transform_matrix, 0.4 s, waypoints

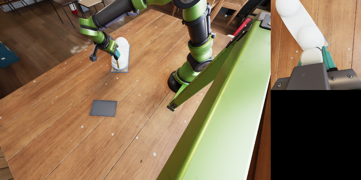R 398 189 155, 11 -45 -88, -97 -25 1, 34. Camera 21 451 528, 30 -36 -88, -77 -64 0
matrix: 0.225 -0.968 0.112 0.398 -0.856 -0.251 -0.453 0.189 0.466 0.006 -0.885 0.155; gripper: 0.034

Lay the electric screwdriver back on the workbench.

matrix: 0.221 -0.968 0.120 0.399 -0.855 -0.252 -0.453 0.189 0.468 -0.002 -0.884 0.165; gripper: 0.024
